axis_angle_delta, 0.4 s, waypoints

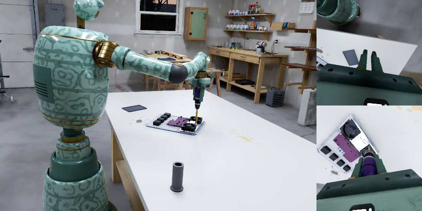R 501 -454 183, 0 0 -100, -7 -100 0, 32. L 410 272 251, 0 0 -100, 56 83 0, 13. Base. Camera -716 -1223 557, 72 63 -28, 66 -75 4

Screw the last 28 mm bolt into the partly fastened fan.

right position: 0.0 0.0 -1.0; rotation: 0.44 -0.85 0.30 0.2; gripper: 0.0
left position: 0.0 0.0 0.1
base: 0.0 0.0 0.1
